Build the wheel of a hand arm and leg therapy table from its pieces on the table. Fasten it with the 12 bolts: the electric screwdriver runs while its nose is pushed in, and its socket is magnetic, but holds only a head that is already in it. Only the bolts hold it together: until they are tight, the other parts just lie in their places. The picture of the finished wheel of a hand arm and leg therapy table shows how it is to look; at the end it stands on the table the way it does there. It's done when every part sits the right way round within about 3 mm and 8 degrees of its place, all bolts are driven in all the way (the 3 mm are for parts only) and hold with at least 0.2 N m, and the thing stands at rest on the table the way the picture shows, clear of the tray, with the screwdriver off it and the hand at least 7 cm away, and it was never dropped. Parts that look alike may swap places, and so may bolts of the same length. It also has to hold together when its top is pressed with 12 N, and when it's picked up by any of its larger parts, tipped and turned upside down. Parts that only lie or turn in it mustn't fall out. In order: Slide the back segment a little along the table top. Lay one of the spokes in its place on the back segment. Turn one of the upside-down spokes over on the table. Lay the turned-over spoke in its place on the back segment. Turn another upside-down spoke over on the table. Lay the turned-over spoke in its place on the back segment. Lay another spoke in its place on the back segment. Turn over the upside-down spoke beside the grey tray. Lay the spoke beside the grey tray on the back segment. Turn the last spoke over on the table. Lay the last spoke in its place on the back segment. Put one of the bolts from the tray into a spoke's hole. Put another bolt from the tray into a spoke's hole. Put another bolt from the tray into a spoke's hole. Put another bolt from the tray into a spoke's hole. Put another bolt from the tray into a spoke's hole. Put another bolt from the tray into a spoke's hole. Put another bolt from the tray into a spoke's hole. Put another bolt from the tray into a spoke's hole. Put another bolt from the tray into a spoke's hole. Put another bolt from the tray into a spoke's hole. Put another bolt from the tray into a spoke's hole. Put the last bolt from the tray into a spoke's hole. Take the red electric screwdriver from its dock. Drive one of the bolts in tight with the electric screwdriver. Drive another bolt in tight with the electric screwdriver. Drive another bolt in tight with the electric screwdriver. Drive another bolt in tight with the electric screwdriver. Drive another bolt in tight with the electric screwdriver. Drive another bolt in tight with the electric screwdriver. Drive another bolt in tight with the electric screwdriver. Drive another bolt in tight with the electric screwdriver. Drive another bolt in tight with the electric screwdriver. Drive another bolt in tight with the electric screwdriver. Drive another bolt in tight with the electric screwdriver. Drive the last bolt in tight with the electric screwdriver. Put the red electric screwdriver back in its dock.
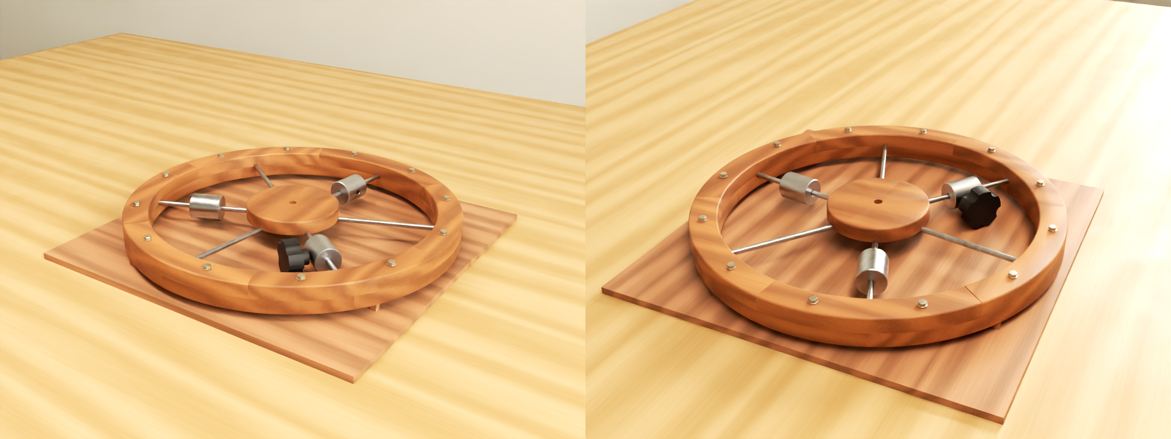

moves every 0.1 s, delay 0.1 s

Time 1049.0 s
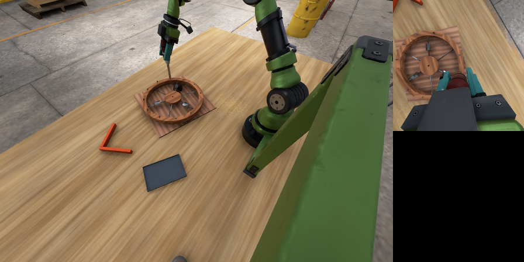C557 R463593413464591480447498585039e545526378

hold
hold
hold
hold
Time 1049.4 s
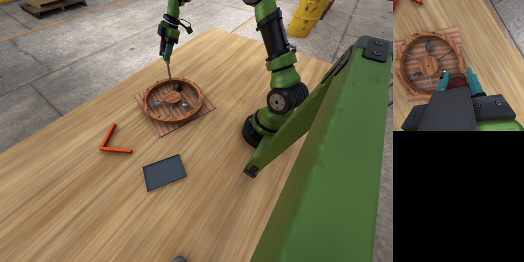C557 R463593413464591480447498585039e545526378

hold
hold
R501511499
hold
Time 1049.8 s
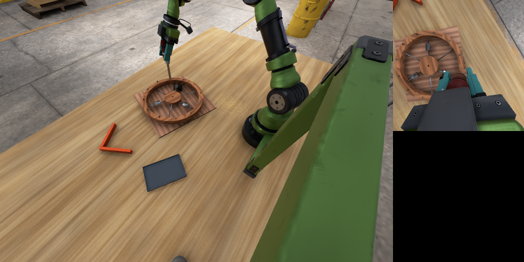C557 R463593413465591480447498585039e545526378

hold
hold
hold
hold
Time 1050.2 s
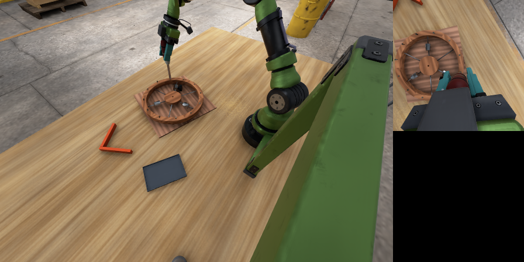C557 R463593413464591480447498585039e545526378

hold
hold
hold
hold
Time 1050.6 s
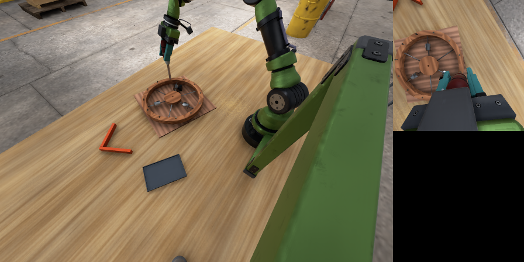C557 R463593413464591480447498585039e545526378

R500511499
hold
hold
hold
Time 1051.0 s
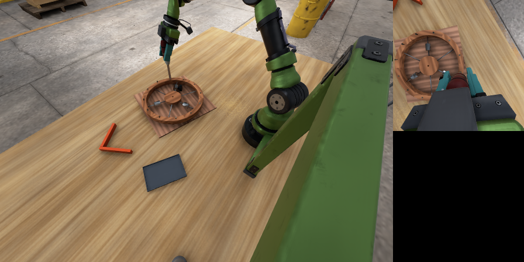C557 R463594413465591480447498585039e545526378

hold
hold
hold
hold
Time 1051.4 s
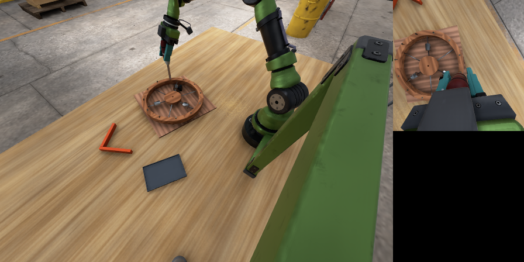C557 R463594413465591480447498585039e545526378

hold
hold
R501510499
hold
